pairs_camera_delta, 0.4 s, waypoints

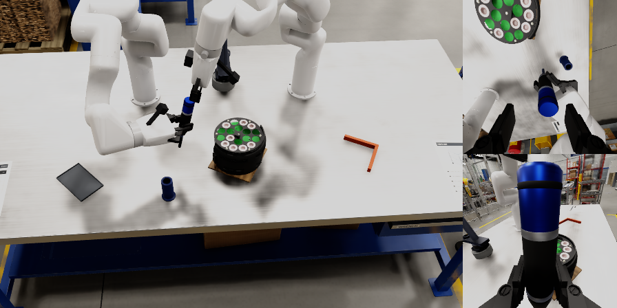R -155 -99 1522, 86 -25 44, 46 75 -48, 34. L -99 -196 1425, -22 62 75, -21 72 -66, 65. Camera 1337, 2 -66 -75

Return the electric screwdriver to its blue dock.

R: position x=-39 y=+49 z=-46 rotation rx=-2.1 ry=+10.4 rz=+2.2 grip=-34 | L: position x=+83 y=-7 z=+15 rotation rx=-2.6 ry=+10.2 rz=+9.0 grip=-7
